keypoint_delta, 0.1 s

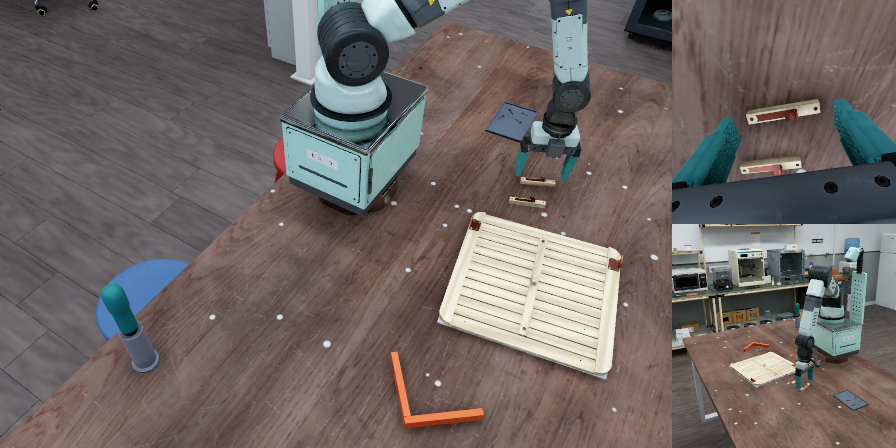R 478 863 973, 0 100 1, 99 0 -15, 94. Camera 903, 0 73 68, 100 0 0

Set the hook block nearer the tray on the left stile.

R501501500503499499493501501
